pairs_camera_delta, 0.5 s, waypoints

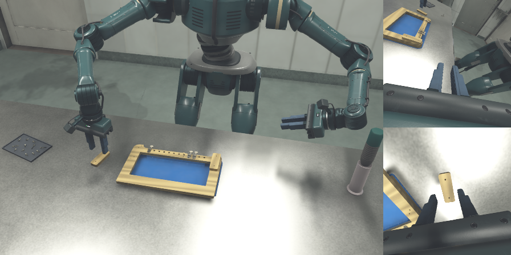R -311 67 1199, 0 80 60, -91 -25 34, 42. L 305 -14 1169, -87 8 49, 29 -71 64, 16. Base. Camera 832, 0 -80 -61

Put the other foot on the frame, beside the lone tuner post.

R: position x=+0 y=+31 z=+23 rotation rx=+0.0 ry=+1.5 rz=+1.1 grip=-1 | L: rotation rx=+0.1 ry=+0.1 rz=-0.1 | base forward=+0 left=+0 turn_left=+0.0
